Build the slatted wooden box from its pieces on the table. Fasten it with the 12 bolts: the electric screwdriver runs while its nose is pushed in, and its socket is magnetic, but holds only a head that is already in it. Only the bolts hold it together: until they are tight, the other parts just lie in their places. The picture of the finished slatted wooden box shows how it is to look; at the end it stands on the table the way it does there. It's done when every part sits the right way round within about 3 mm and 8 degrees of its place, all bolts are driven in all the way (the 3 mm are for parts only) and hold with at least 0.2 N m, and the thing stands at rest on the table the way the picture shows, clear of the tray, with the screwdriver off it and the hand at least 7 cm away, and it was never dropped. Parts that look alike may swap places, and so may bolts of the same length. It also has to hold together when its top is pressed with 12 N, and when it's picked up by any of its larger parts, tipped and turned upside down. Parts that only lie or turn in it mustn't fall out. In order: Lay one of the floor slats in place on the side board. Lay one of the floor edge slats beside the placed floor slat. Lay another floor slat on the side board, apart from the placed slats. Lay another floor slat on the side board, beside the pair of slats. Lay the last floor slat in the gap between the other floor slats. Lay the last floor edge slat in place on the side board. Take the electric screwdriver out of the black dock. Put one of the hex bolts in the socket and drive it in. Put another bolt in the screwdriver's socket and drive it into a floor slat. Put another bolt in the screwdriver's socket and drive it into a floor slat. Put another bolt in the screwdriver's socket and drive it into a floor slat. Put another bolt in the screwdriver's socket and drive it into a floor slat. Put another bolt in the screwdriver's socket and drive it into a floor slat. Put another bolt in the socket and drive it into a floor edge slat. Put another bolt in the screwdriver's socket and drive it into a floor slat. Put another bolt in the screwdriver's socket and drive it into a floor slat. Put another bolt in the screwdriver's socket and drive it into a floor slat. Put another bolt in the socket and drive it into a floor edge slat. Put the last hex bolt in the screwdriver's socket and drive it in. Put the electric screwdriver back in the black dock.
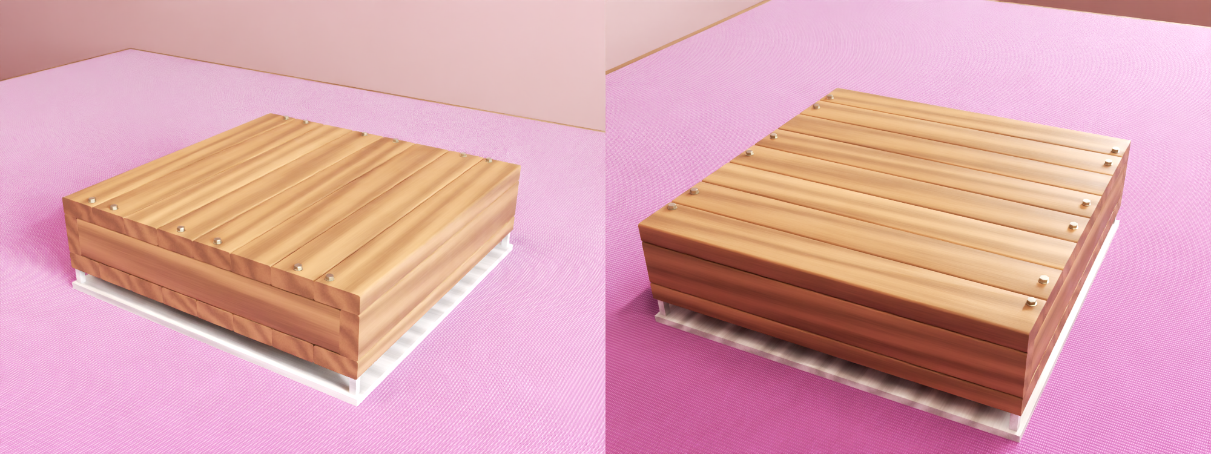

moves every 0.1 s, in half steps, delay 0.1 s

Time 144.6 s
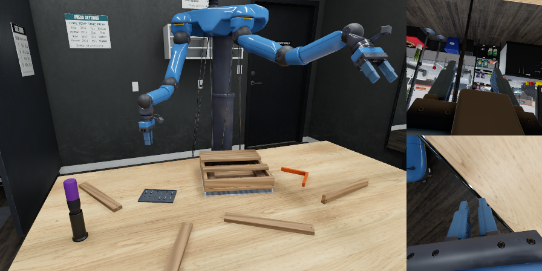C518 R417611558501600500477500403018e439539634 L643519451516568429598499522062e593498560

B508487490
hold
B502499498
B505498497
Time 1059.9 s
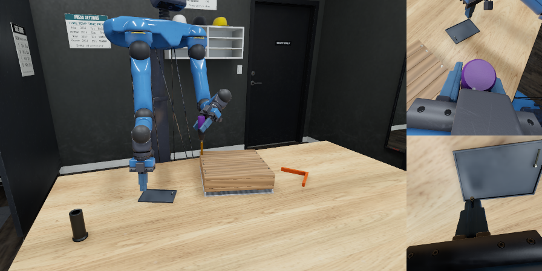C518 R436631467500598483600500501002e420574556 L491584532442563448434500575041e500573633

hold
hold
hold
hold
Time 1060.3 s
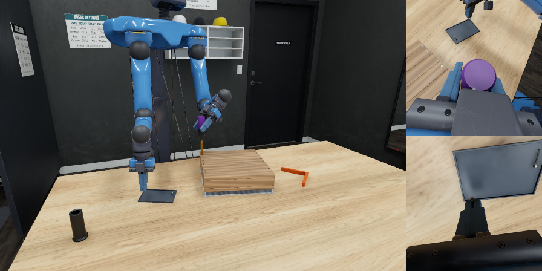C518 R436631467500598483600500501002e420574556 L491584532442563448434500575041e500573633

hold
hold
hold
hold
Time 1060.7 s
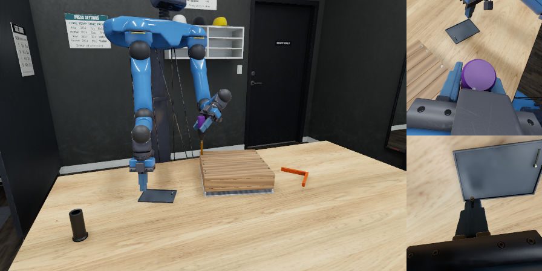C518 R436631467500598483600500501002e420574556 L491584532442563448434500575041e500573633

hold
hold
hold
hold
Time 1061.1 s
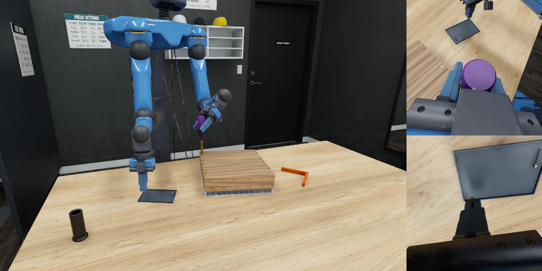C518 R436631467500598483600500501002e420574556 L491584532442563448434500575041e500573633

hold
hold
hold
hold
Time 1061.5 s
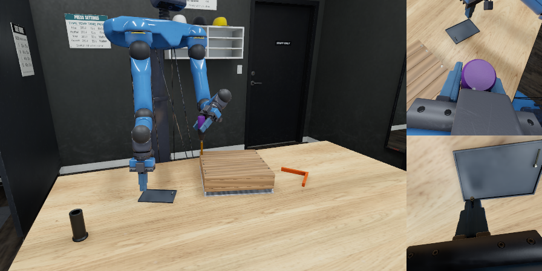C518 R436631467500598483600500501002e420574556 L491584532442563448434500575041e500573633

R499498507500496503500 L500506503
R499496514499490507500
R494494526497480513500
R490490541495470519500 L499508502
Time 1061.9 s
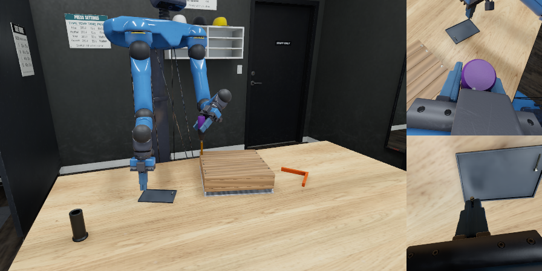C518 R436630471496598482599505509002e420575559 L491584532442563448434500575041e500573633

R491490549496464525500
R493490551496460527500 L499508502
R494492549495458529500
R498494547495456529500 L500510503
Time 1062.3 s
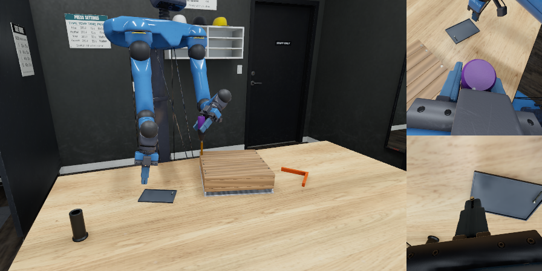C518 R434628482483595475589525537002e418579572 L491585532442563448434501575041e500573633

R502494545495456529500
R505496545495458529500 L499508502
R506496543496458530500
R507494539496456530500 L499510502
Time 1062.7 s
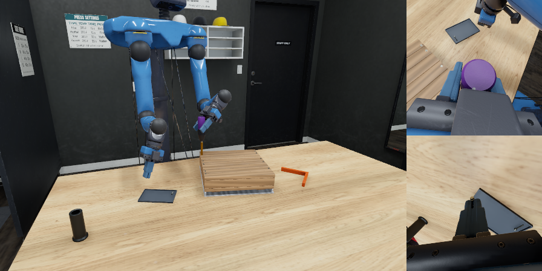C518 R435627491474590465568543560002e415581584 L491585532442563448434501575041e500573633

R508494537496456527500
R510496536495458529500
R512496533496458530500
R515498530496458530500
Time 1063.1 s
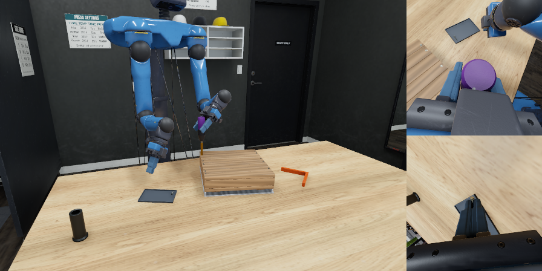C518 R437625499468582452533557575002e410581594 L491585532442563448434501575041e499573634

R516500528493458531500
R520500526493458531500
R524498524495458532500
R525496523495460532500
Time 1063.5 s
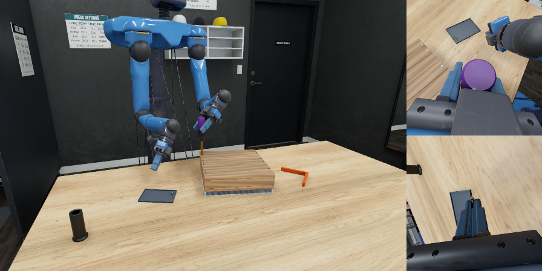C518 R441625505467572438493563577002e404581599 L491585532442563448433501575041e499573634

R525498520493460531500
R526500518493460531500
R528502520492460532500
R529502518492460532500
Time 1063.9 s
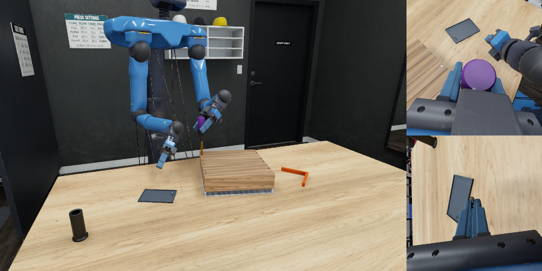C518 R447624510473559424451559564002e398580600 L491585532442563448434501575041e499573634

R533502516492460532500
R536502513491462534500
R537504514490462535500
R540504514489460532500
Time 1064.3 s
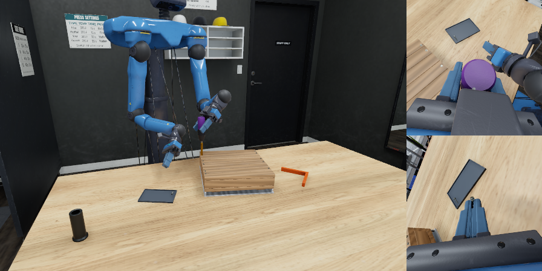C518 R454625513481549415424548544002e395579599 L491585532442563448434501575041e499573634

R540504511489462532500
R540506511487462533500
R544506509485462534500
R545506508485464534500
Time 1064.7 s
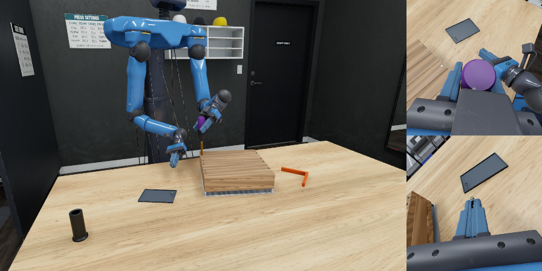C518 R463626516497538407405528515002e394579598 L491585532442563448434501575041e499573634

R546506506485466532500
R545506505486468527500
R536506503490476522500
R524504502493484515500
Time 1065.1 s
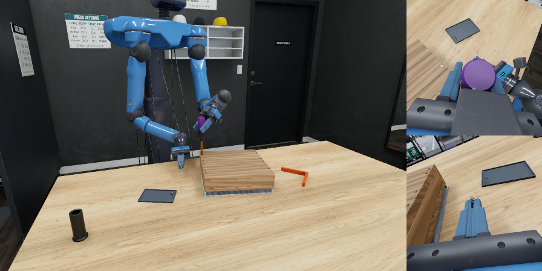C518 R473628517513528405401504487002e396580596 L491585532442563448434501575041e499573634

R513502500497490507500
hold
hold
hold
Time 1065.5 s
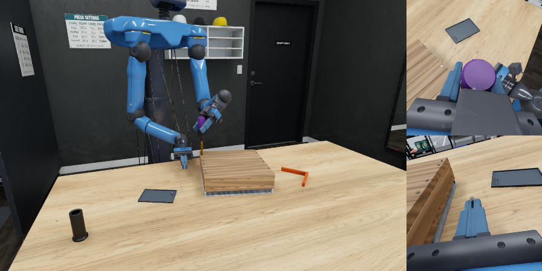C518 R475628517517527405402500483002e396580596 L491585532442563448434501575041e499573634

R500500500
hold
hold
hold
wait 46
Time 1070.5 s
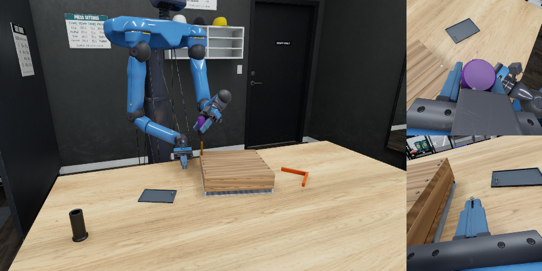C518 R475628518516527405401500483002e396580596 L491585532442563448434501575041e500573633

hold
hold
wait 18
L502506501
L502500501
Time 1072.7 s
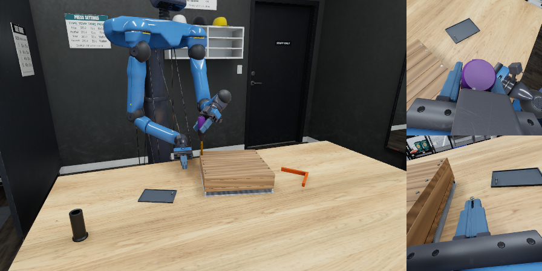C518 R475628518516527405401500483002e396580596 L491585532442563448434501575041e500573633

L499490502
L497480500503502500500
L488466496502508501500
L477454487500514500500
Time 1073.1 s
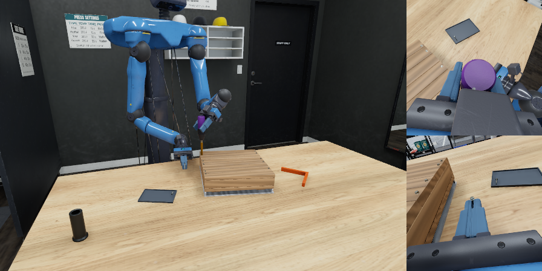C518 R475628517516527405401500483002e396580596 L490581531440563450436500576041e500572631

L462456474500524500500
L449466461500532500500
L442488454500538500500
L441510452500540500500
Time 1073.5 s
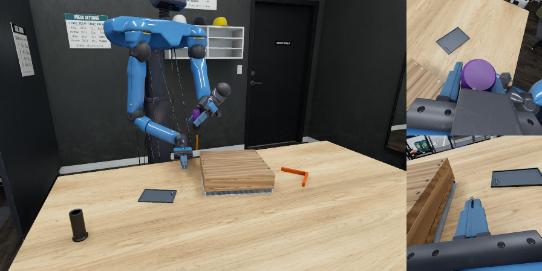C518 R475628518516527405401500483002e396580596 L481575525432563462451500587041e501564617

L447530460500536500500
L457542471497528500500
L473540483498516499500
L486530492500508500500
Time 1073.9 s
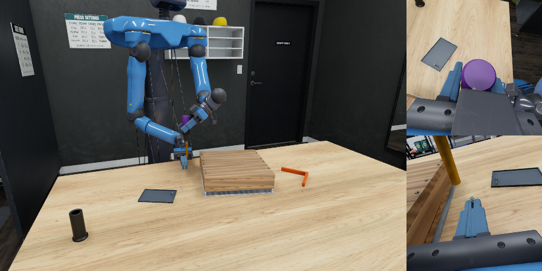C518 R475628517516527405401500483002e396580596 L470582517425563480475500597041e499555606

L495518496
L500510500
hold
R499498502
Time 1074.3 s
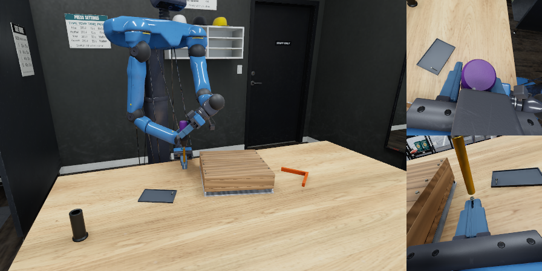C518 R475628517516527405401500483002e396580596 L469586516424563482477500597041e499554605

hold
hold
hold
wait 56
L500502500
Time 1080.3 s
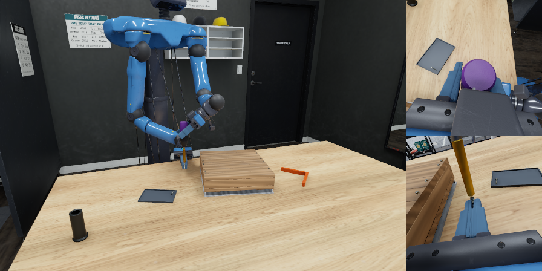C518 R475628517516527405401500483002e396580596 L469586516424563482477500597041e499554605

L500504500
L500504503
L500504503
hold
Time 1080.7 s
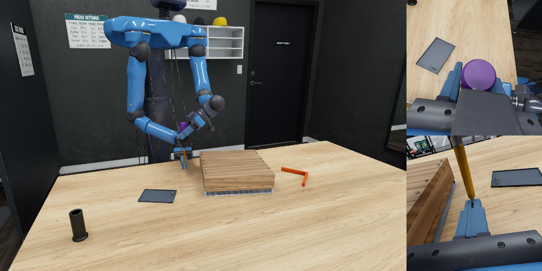C518 R475628517516527405401500483002e396580596 L469588516424563482477500597041e499554605

L500500500500498500500
L501500498500492500500
L500500497500484500500
L500498497500482500500
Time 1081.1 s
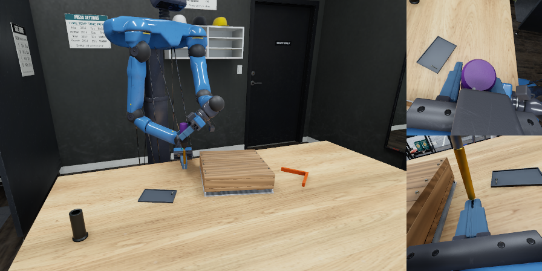C518 R475628517516527405401500483002e396580596 L469588515426563477470499596041e498556607

L500498497498482499500
L500496497500482500500
L501498496500484500500
L501496498500490500500
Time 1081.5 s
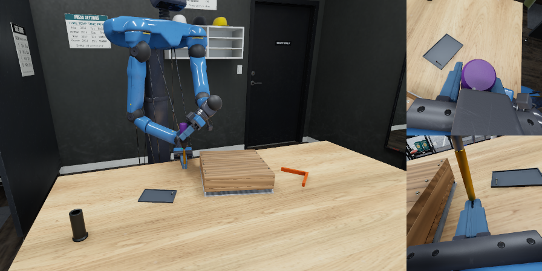C518 R475628518516527405401500483002e396580596 L469589515430563468458500591041e497561612

L500496500499496502500
hold
hold
hold
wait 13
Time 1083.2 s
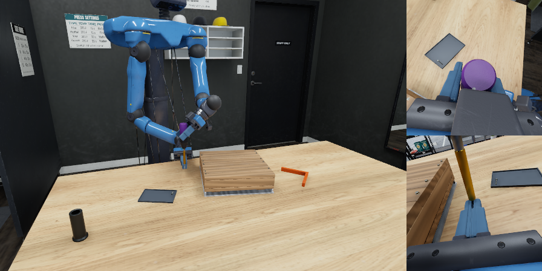C518 R475628517516527405401500483002e396580596 L469589515430563467457500590041e497561612

hold
R502500501500500500490
R500500500498500499512
hold
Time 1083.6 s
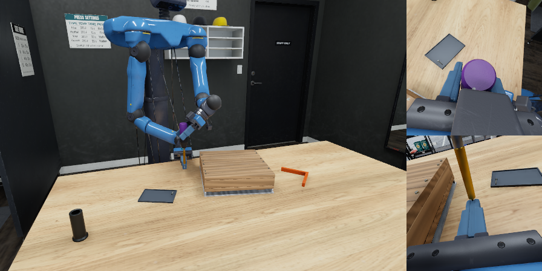C518 R475628518516527405401500483000e396580596 L469588515430563467457500590041e497561612

hold
hold
hold
hold
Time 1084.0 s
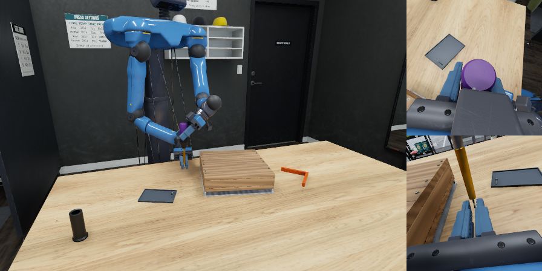C518 R475628517517526405401501483012e396580596 L469588515430563466457500590041e497561612

hold
R499500507 L502492501
R497500513 L502486501
R495502516504500501500 L505472504500498500500
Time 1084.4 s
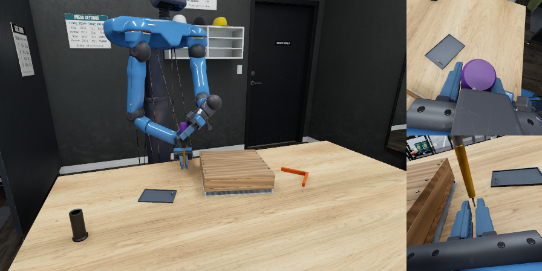C518 R475628519516526405401500483012e395580596 L470587515430563466457500590041e497561612

R495504516510500500500 L507456508500496500500
R491506505518502499500 L510438513500494500500
R487508487530504498500 L516424518500490500500
R487508472538504497500 L524420527500484500500
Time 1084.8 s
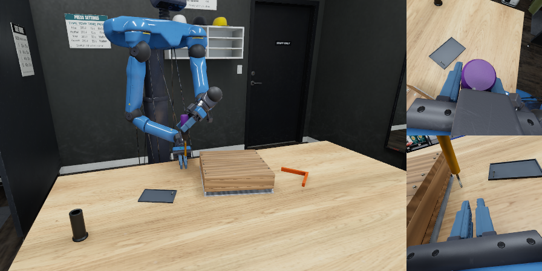C518 R473630519515540410401503485012e393579598 L472574517432563463452500588041e498562614

R489508460542502498500 L535422536500480500500
R490506451545502498500 L545438543500476500500
R492504450545504498500 L550462550500472500500
R490506451547504499500 L550498553500470500500
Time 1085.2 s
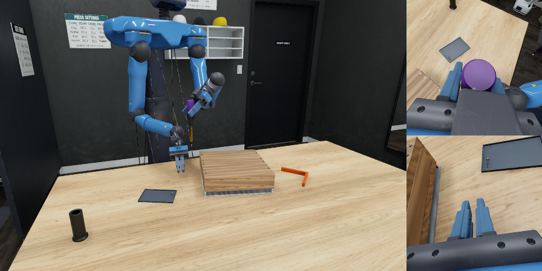C518 R470631509514567428401510490012e400580601 L481561527440563451436500577041e499567621

R490504451550502499500 L548530552500472500500
R489502453551502497500 L542552544500476500500
R488504452551504497500 L531560532500482500500
R489504453550504499500 L518552519500490500500
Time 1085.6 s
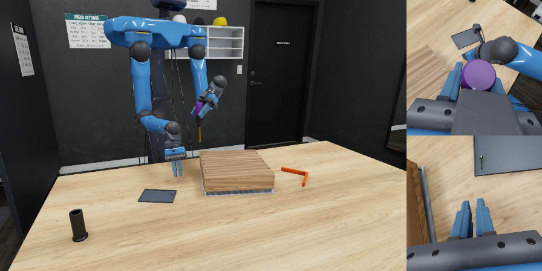C518 R468633498515589458401515497012e414581589 L490571536450563441424500564041e498575636

R492500450548504498500 L507540511500496500500
R492498450548504498500 L502524504500498500500
R490498451550502499500 L500512503
R490500458545502498500
